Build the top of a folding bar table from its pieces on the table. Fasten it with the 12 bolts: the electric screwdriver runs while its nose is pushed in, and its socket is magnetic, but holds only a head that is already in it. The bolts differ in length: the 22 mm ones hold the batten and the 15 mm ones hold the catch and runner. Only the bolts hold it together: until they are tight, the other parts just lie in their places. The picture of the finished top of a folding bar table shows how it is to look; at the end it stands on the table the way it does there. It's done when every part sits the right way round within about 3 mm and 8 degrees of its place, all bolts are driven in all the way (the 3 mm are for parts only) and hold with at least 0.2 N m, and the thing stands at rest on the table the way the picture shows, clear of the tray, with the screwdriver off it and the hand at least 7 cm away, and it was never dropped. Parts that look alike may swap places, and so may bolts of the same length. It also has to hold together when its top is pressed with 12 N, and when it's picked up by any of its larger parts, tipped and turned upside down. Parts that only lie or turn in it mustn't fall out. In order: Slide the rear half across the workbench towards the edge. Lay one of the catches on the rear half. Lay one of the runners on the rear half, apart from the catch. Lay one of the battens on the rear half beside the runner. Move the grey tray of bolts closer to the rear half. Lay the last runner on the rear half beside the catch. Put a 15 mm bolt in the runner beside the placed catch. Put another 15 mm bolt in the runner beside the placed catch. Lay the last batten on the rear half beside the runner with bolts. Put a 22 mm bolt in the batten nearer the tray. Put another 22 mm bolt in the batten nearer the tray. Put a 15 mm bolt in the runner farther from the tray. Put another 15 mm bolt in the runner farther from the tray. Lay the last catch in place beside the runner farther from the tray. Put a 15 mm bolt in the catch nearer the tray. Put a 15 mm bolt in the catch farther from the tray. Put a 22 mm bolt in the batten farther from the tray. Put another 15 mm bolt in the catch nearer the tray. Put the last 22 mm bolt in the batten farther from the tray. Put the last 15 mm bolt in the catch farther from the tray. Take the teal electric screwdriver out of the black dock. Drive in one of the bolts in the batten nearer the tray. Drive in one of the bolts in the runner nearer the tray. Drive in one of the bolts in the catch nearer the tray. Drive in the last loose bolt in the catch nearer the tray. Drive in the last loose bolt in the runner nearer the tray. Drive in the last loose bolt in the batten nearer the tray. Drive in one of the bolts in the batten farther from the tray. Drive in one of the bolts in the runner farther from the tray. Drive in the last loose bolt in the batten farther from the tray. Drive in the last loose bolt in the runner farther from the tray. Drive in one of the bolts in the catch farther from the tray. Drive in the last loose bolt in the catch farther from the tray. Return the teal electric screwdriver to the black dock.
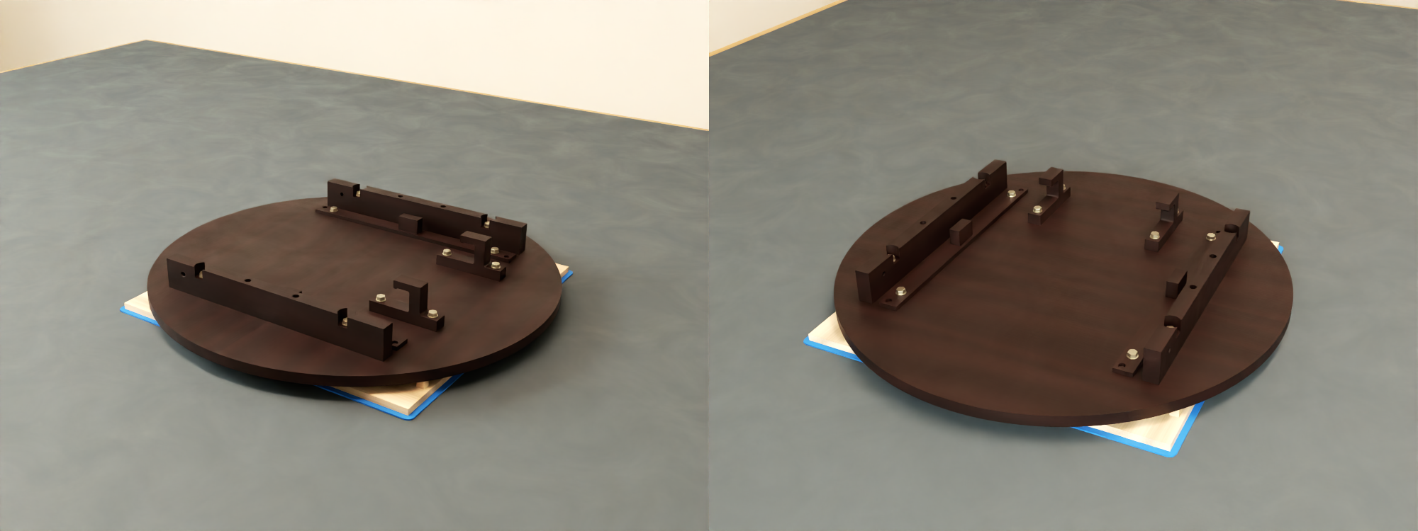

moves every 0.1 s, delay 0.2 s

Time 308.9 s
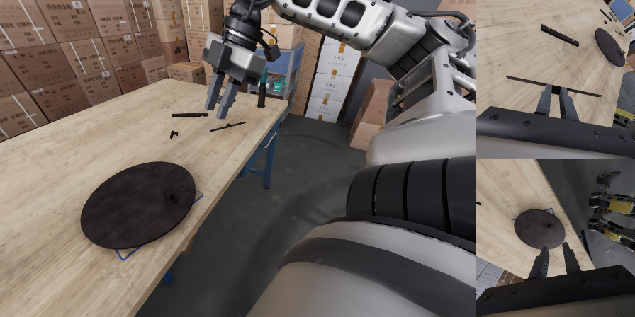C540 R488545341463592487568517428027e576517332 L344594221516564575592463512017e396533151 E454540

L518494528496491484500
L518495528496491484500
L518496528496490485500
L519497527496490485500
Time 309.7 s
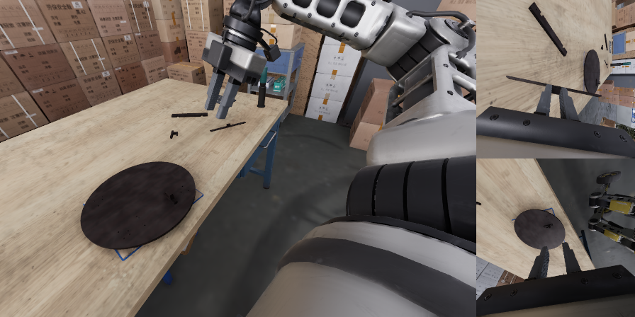C540 R488545341463592487568517428027e576517332 L361590246524565572558431543017e393531156 E454540

L520499529494491485500
L521499529494490485500
L521499529494490485500
L520499529494490485500
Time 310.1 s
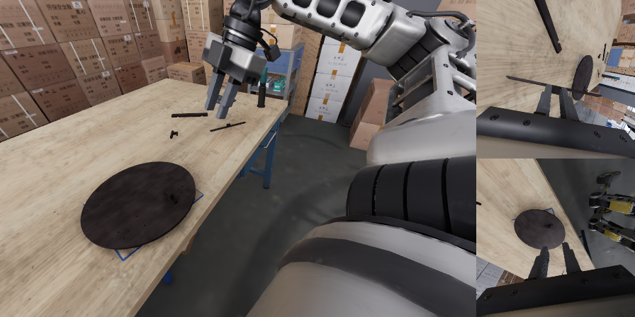C540 R488545341463592487568517428027e576517332 L370589258528565570535425556017e390529163 E454540

L519499529494490486500
L519500529494490486500
L520501529493491485500
L520502529493491485500
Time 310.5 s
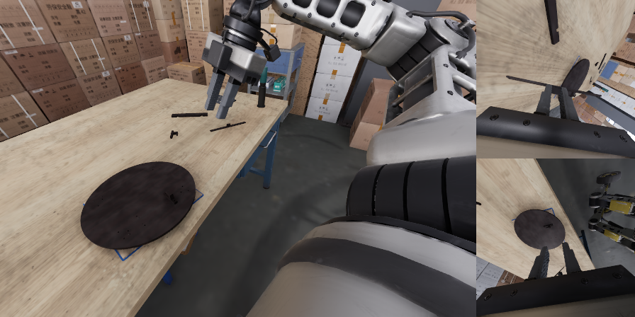C540 R488545341463592487567517428027e576517332 L379589271532565569509425566017e387526173 E454540

L520502529493490486500
L520502529493490486500
L520501529492490486500
L520501528492490486500
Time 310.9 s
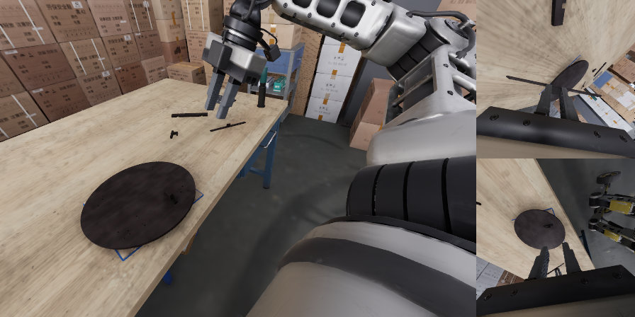C540 R488545341463592487567517428027e576517332 L388590284537565567483434573017e385524185 E454540

L520501529492491487500
L520502530492491486500
L519503530492490486500
L519503529492490487500
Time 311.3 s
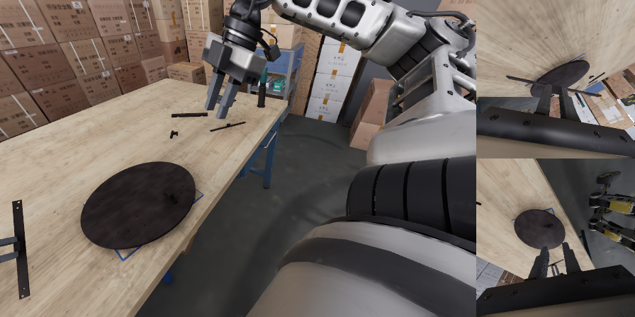C540 R488545341463592487567517428027e576517332 L396590297541565564461449577017e385523199 E454540

L520503528492490487500
L521504528492490487500
L520508528491491487500
L518513527491491487500
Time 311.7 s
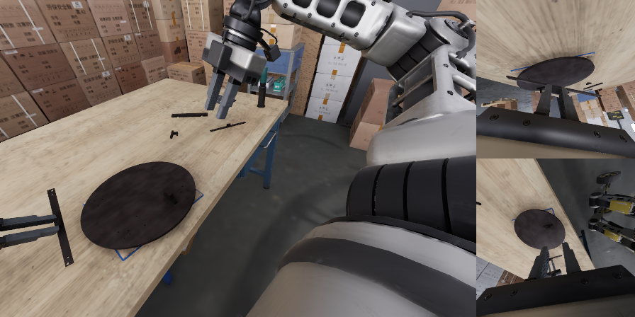C540 R488545341463592487568517428027e576517332 L405592309544564562440469574017e388523213 E454540

L516516525492491488500
L514518521493492489500
L510519515494494492500
L507519510496496495500
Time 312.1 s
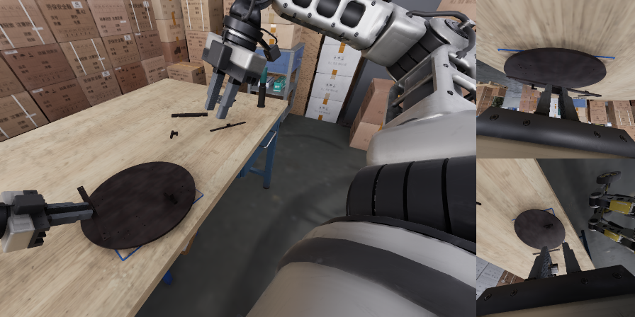C540 R488545341463592487567517428027e576517332 L413597320548564560427491568017e393528226 E454540

L504514505
L502509502
L500504501
hold
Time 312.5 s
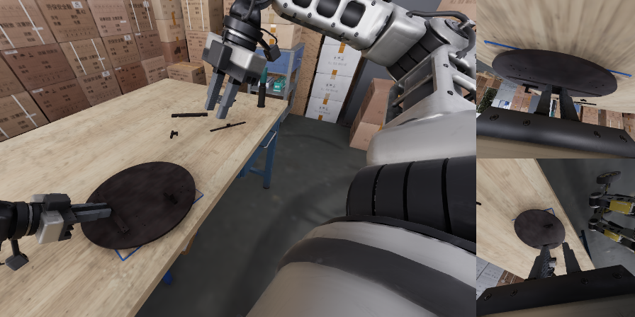C540 R488545341463592487568517428027e576517332 L416604324550564559424500565017e395533230 E454540

hold
hold
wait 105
L500502500
L501504500
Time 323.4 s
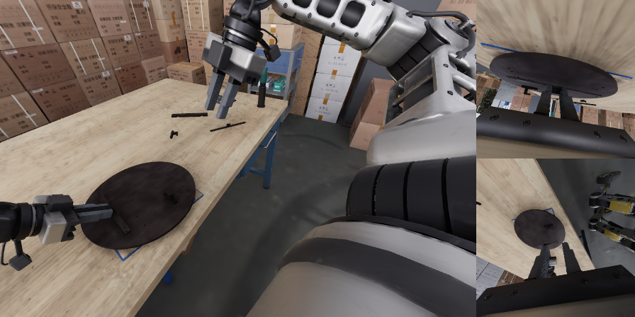C540 R488545341463592487568517428027e576517332 L416605324550564559424499565017e395533230 E454540

L501506500500500499500
L500506500
L500505499
L501503499
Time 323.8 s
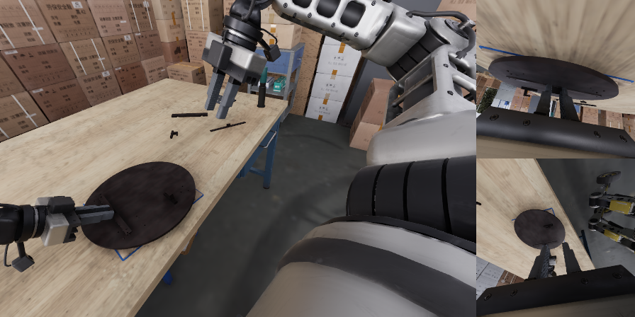C540 R488545341463592487568517428027e576517332 L416607324550563559424500565017e395535230 E454540

L501502500501499500500
L500503500
hold
hold
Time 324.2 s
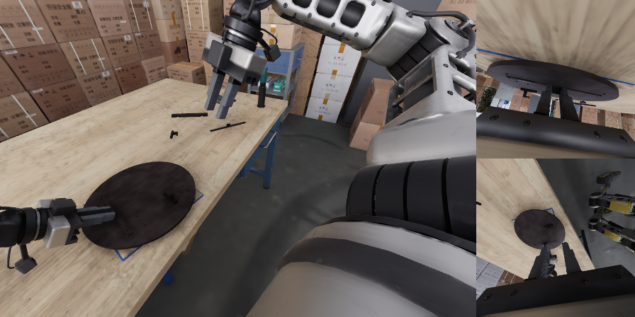C540 R488545341463592487568517428027e576517332 L416608324550562560423499564017e395536230 E454540

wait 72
L500500499
L500500499499500500515
L500500499499501500507
hold
L500500501500500500500
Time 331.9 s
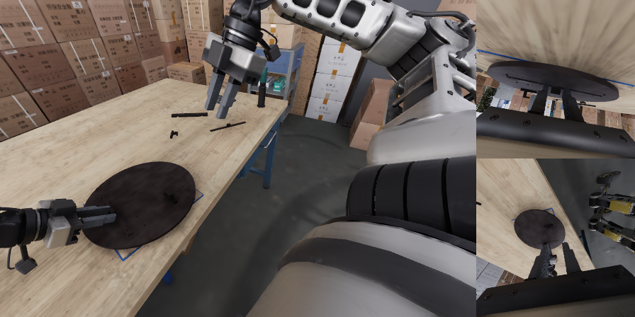C540 R488545341463592487568517428027e576517332 L416608324550563560424500564027e395536230 E454540

hold
L500500500
hold
hold
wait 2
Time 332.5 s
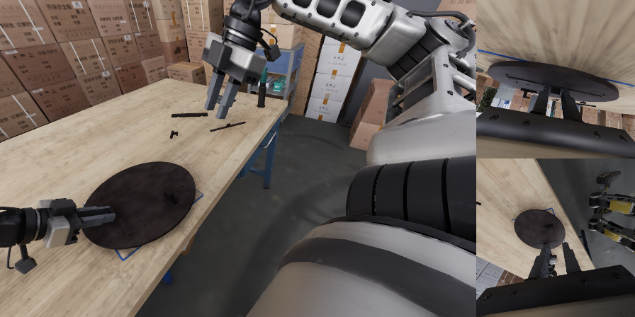C540 R488545341463592487568517428027e576517332 L416608324550563560424500564024e395536230 E454540

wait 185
L500499500
L500496500
L500493500
L499488500
L498484499500500501500
L495481498499501504500
